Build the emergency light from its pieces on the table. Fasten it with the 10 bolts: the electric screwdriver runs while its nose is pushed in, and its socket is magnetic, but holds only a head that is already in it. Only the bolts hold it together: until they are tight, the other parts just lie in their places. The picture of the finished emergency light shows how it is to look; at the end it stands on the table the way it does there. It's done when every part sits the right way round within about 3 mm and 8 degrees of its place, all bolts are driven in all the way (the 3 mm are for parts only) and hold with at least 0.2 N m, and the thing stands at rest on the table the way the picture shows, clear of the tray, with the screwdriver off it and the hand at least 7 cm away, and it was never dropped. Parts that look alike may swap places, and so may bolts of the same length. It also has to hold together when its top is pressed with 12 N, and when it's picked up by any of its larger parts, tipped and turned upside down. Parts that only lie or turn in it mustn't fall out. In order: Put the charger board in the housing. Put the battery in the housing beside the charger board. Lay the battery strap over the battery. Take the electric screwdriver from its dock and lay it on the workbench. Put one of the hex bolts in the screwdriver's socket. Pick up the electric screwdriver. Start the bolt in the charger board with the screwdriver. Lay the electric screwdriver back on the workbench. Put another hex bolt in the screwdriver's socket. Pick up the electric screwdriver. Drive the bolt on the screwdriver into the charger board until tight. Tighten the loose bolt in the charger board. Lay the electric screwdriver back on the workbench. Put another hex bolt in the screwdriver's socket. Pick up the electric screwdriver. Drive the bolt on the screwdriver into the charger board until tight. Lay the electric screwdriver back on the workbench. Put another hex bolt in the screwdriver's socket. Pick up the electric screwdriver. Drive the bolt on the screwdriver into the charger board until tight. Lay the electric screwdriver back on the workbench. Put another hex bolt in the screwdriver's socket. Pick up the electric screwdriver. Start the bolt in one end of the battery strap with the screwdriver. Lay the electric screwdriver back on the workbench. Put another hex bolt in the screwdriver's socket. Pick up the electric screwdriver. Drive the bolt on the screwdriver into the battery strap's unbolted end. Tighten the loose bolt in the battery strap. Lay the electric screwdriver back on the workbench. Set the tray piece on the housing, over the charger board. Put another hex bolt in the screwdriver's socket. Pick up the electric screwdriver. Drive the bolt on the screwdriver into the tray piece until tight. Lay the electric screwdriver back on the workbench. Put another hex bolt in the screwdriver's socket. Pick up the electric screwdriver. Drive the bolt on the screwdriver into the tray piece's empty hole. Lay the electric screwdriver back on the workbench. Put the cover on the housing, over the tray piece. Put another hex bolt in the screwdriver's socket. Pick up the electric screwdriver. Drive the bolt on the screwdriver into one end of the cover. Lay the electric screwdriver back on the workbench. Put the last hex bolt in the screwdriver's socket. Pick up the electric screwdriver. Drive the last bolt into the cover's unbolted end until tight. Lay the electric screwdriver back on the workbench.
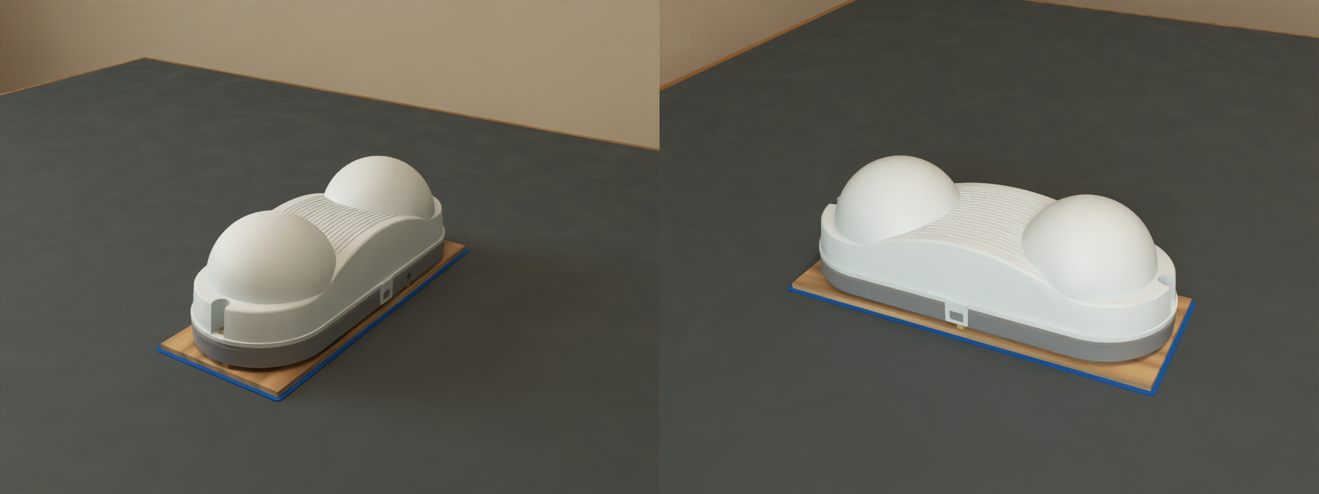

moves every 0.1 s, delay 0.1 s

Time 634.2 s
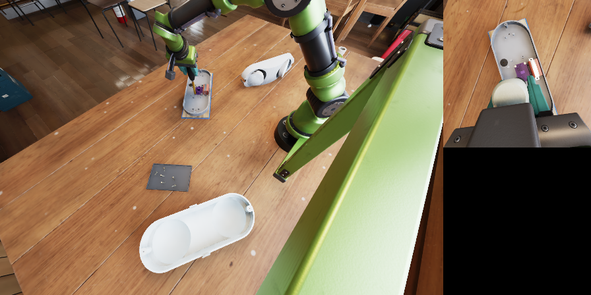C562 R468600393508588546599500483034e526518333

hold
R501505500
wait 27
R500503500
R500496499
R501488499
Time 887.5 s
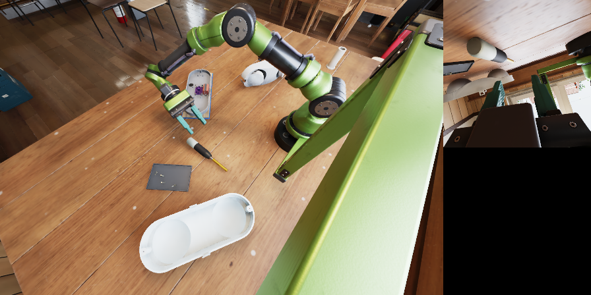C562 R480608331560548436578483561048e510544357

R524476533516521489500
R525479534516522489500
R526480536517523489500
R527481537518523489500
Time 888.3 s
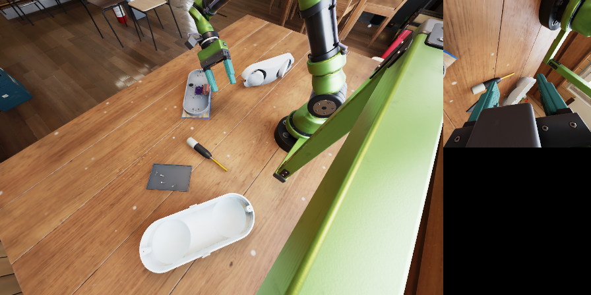C562 R504590362531568434580444480066e536515356

R529486541518523488500
R531487541518524488500
R531489541518524488500
R530491541519524488500
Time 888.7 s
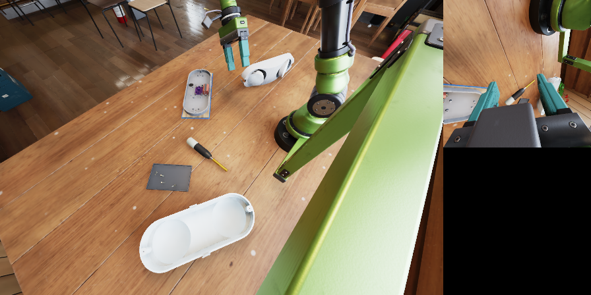C562 R517584380522581445554443438066e546510354

R529492542519524488500
R530492542519524488500
R532494542518524488500
R533496542518524488500
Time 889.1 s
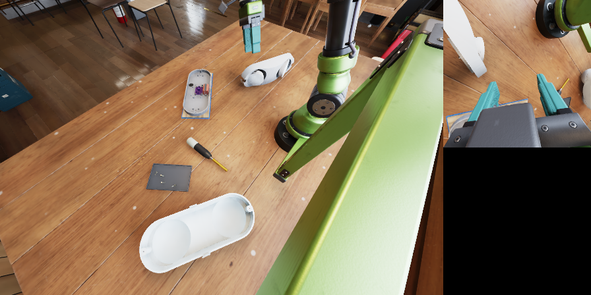C562 R531581399520590462515459410066e550507353

R531499541518523489500
R529502538518522489500
R525506533516519490500
R519511526512515493500
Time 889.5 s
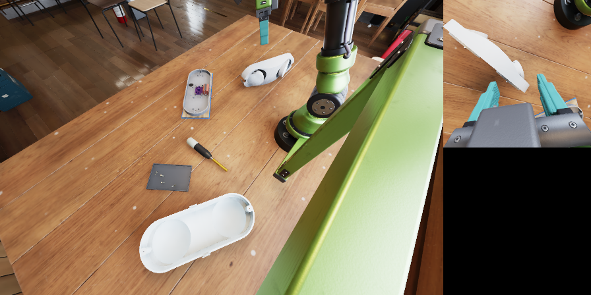C562 R544581417525594479476485404066e550508355

R514515519508510495500
R510516513506507496500
R506514509504504498500
R503511505502502499500
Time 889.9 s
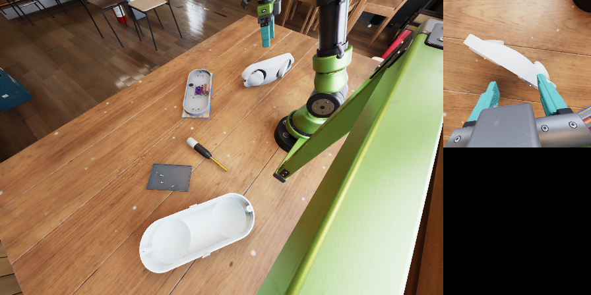C562 R550587425529595486461498408066e546511359

R502506502501501499500
R501502501
hold
hold
hold
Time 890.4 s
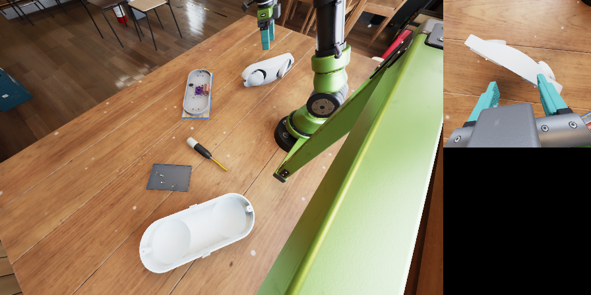C562 R551589426530594487460500408066e545512360

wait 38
R501502499501497503500
R503503498502492507503
R507504497504486511500
R510505496505480515500
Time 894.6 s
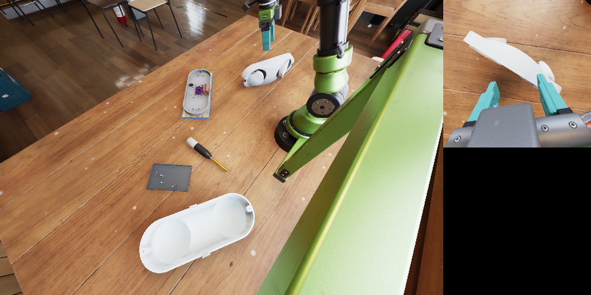C562 R551590425526596490465499406066e548510358

R510506495505476519500
R510507495506475521497
R511507494507474521500
R511506493506474520500
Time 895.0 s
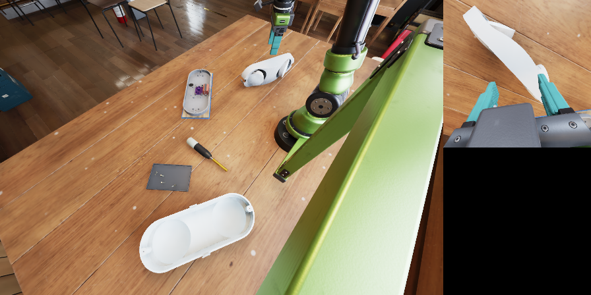C562 R556593423500600503499503400069e563504351

R511505493506475519506
R509504493506476518500
R507503494504480515500
R505502496503486510500
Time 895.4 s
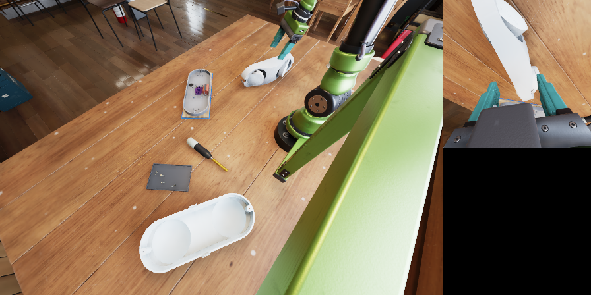C562 R561595420469595507533518407065e571502349

R503501498502493505500
hold
R500500500500499500500
hold
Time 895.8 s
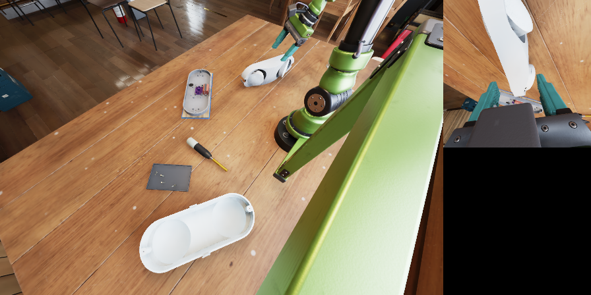C562 R562596419459591505543525413065e571503352

hold
hold
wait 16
R500502500
R498505500
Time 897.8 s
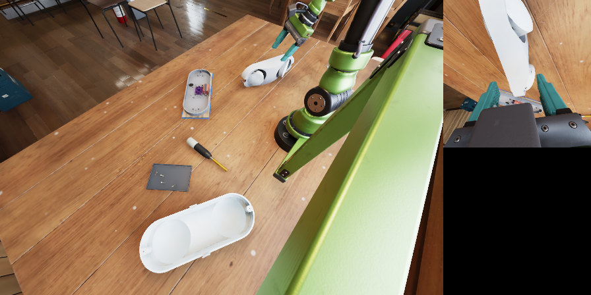C562 R562596419459591505544525413065e571503352

R495510500
R493516500500500501500
R492519500
R492517500
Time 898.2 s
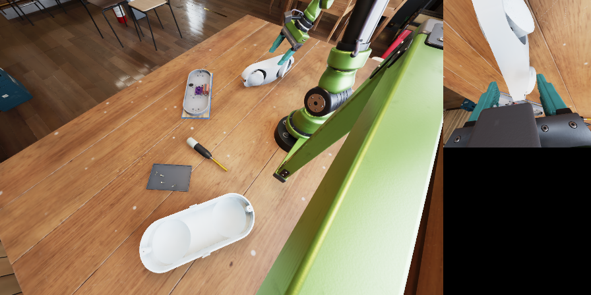C562 R560601419458591505543525413065e569504354

R493513500501500500500
R495509500
R497505500
R499502500
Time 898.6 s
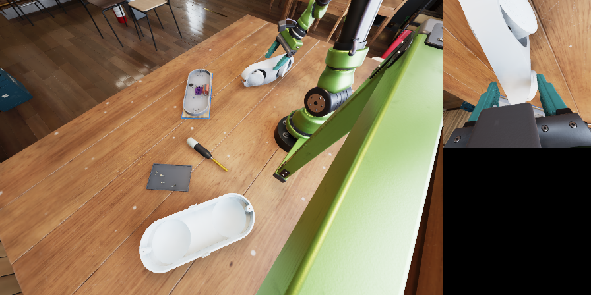C562 R557607419458591506543525413065e567505358

hold
R500500500500500500460
R500500500500500500460
R500500500500500500460
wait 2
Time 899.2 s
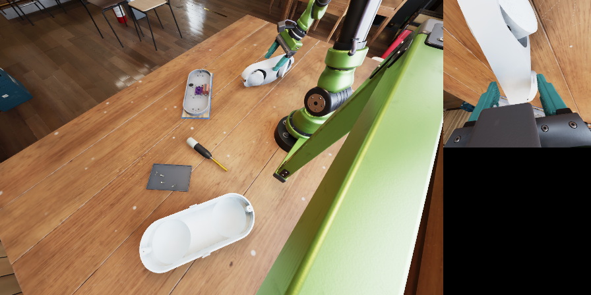C562 R557607419458591506543525413060e567505358

R500500500500500500460
R500500500500500500490
R500500500500500500490
R500500500500500500490
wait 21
R500498500
R500493500
R500487500
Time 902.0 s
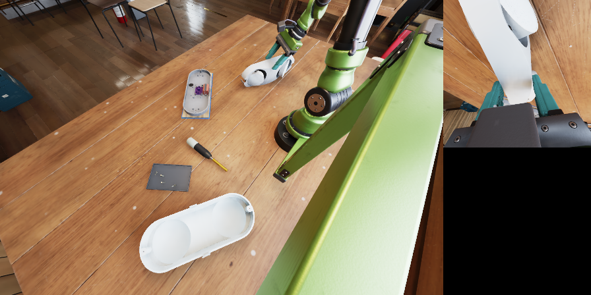C562 R557606419458591505543525413051e567505358

R499480499500499499500
R498476498500497498500
R498474497500495495500
R497476494500492491500
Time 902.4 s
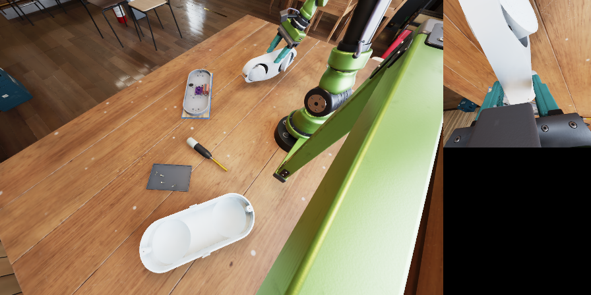C562 R557598418461592504547524415051e569503352

R495480492501488487500
R494484490501486485500
R493486489500484484500
R493489489500483483500
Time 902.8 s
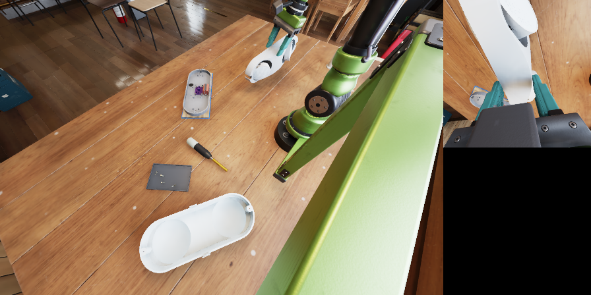C562 R554589414481598499566512425051e572501345

R493492489501484482500
R493494489501484482500
R493495489500483482500
R493497490500483482500
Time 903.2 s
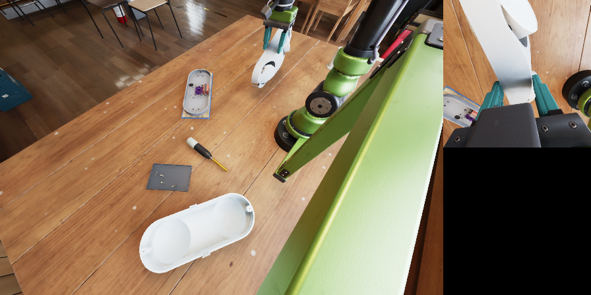C562 R551586409509600498583491445051e571501342

R493499491500484482500
R493500491500484482500
R493502491500483482500
R493504491501483482500
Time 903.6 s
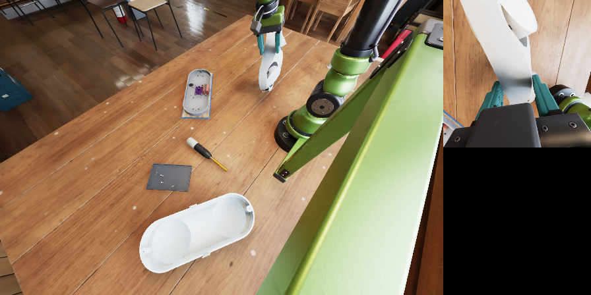C562 R548586405537593504588467467051e567502343

R493505491501484482500
R493506492500484482500
R493508492500484482500
R492510492501484482500
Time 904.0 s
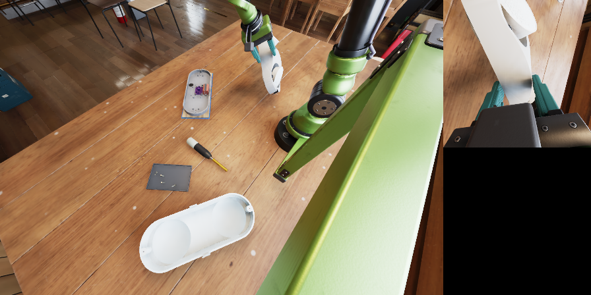C562 R545589401558579517581443489051e560503344

R491511491501484482500
R490512491500484482500e470510498
R490514492500484482500
R490516493501483481500
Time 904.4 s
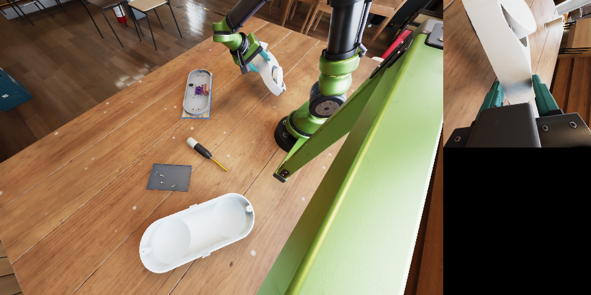C562 R541594397572561534562422508051e548506345

R489518492501484481500
R488520491500484482500
R489522492500485483500
R490523493500486485500
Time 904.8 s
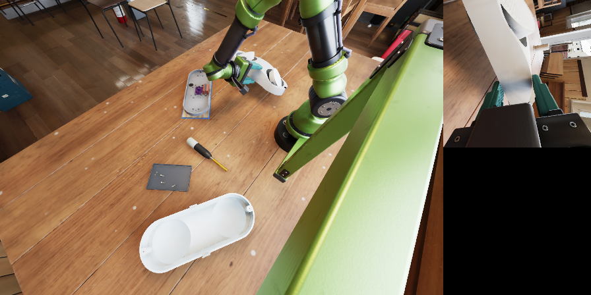C562 R536603394575539553534408520051e533514343

R492523495501489487500
R494523496501492490500
R495523497500495494500
R497521498500497497500
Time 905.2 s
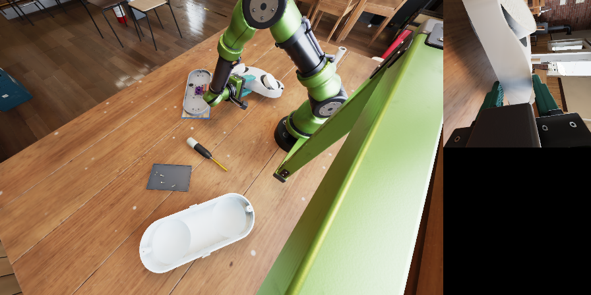C562 R533614392571526565514404523051e519526340

R499518499
R500513500
R500508500
R500504500
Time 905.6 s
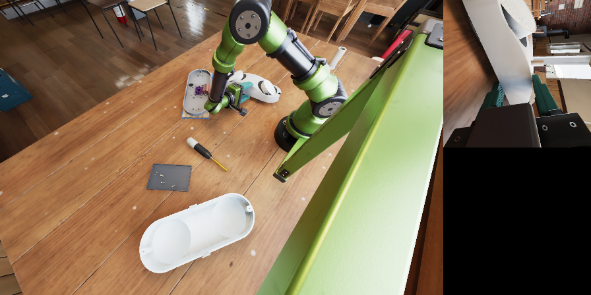C562 R532621391571525566512403523051e514533341

R499502501
hold
hold
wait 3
R499500501498498499514
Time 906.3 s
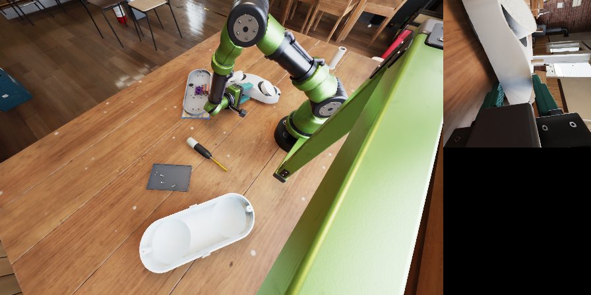C562 R532621391571524566512403522051e513534341

R499501501498498499508
hold
hold
R499501501
